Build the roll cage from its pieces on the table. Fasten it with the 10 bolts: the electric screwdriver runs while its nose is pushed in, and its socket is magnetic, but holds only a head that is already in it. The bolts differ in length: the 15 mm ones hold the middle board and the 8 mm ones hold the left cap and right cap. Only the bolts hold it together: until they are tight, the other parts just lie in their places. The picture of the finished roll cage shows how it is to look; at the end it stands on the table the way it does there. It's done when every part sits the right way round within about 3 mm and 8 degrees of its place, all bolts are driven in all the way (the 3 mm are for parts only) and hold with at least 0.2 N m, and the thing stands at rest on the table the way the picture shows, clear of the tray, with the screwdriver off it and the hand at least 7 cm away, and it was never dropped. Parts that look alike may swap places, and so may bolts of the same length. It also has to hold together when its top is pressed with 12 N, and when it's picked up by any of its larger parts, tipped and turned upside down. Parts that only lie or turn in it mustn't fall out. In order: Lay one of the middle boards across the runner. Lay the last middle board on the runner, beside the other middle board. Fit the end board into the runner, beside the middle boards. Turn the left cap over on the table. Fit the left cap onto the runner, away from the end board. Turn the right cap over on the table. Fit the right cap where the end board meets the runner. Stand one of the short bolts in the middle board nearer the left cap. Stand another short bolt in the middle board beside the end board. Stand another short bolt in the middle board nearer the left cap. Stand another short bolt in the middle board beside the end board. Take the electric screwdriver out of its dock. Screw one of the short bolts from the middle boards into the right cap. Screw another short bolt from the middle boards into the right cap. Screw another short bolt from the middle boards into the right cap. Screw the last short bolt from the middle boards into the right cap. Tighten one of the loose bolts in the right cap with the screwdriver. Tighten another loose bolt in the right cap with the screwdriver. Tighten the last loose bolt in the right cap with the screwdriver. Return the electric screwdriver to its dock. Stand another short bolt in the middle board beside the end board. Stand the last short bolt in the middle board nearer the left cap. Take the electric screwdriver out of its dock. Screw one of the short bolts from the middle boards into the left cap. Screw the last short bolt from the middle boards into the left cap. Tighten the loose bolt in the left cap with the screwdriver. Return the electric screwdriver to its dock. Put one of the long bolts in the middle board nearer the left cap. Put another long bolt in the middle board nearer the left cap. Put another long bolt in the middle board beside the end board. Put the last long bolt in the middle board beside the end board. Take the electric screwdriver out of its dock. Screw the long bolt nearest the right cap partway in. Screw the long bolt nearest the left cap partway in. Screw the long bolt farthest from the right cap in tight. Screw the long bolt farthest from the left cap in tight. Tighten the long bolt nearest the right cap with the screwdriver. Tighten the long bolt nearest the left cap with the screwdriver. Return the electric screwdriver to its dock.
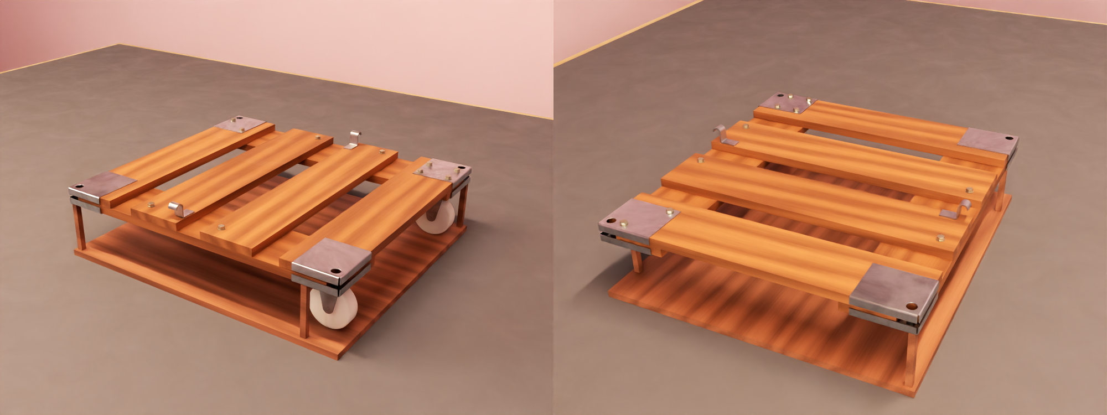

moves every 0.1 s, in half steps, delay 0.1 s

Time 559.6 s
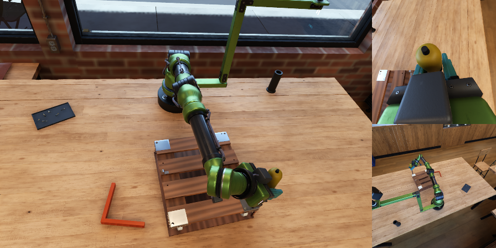C548 R569645329576557530537500407040e509616388

hold
hold
R500510498
hold
hold
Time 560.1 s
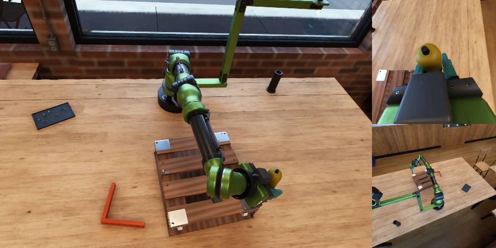C548 R569645329576557530537500407040e509616388

R500510500
hold
hold
hold
hold
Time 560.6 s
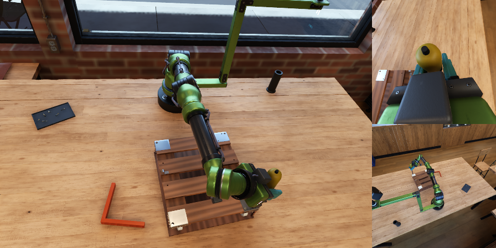C548 R569645329576557530537500407040e509616388

hold
R500510498
R500512498
hold
hold
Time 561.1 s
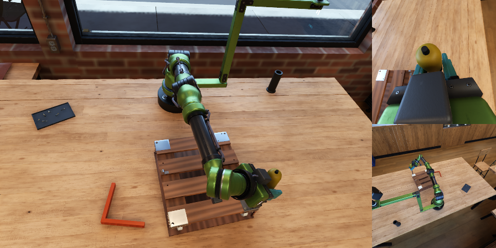C548 R569645329576557531538500407040e509616388

hold
hold
hold
hold
hold
